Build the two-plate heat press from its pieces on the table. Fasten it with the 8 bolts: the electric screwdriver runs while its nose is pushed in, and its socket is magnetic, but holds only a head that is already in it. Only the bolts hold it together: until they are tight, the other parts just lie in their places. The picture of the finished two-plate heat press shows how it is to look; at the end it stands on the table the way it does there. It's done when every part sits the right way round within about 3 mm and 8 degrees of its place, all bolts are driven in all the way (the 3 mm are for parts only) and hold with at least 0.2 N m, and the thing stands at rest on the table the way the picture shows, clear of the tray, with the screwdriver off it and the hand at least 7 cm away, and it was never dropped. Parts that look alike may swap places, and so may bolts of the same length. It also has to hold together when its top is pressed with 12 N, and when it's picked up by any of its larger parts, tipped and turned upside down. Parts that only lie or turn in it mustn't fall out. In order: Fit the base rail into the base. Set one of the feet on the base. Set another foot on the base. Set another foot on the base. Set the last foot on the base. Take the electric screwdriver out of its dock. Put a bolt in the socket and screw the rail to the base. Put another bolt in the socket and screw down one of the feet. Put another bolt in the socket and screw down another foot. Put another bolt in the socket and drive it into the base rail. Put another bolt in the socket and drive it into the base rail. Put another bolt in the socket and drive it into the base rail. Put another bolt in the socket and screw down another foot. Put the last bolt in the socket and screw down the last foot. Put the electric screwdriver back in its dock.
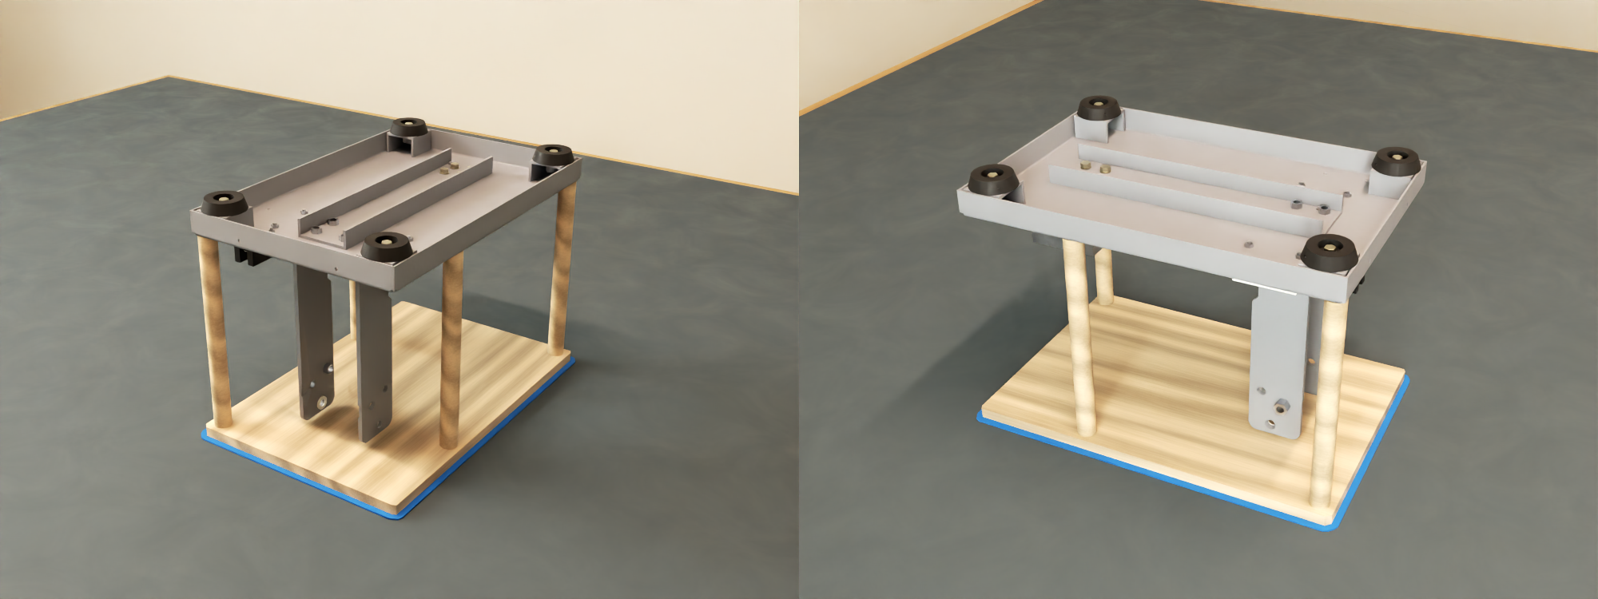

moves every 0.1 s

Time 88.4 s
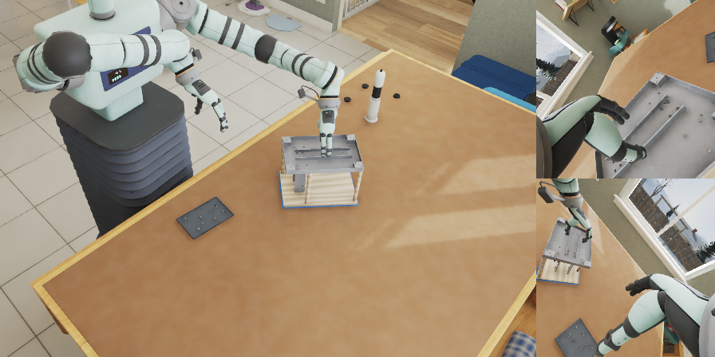C546 R461699499500600500578500438080t513490603i518589604m503589605e398627460 L540738516501600499496501600050t513492605i517429606m503430605e497704596

L499476500
L499481500
L498486500
L498492500
hold
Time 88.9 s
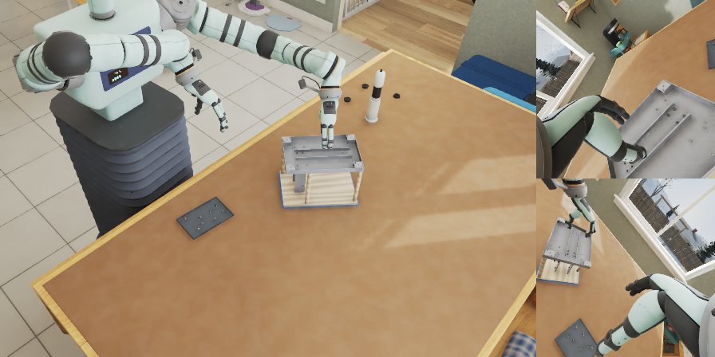C546 R461699499500600500578500438080t513490603i518589604m503589605e398627460 L540730516501600499496501600050t513492605i517429606m503429605e498700597

hold
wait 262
B500502501
B500510506
B500523514
L502499504 B499537522
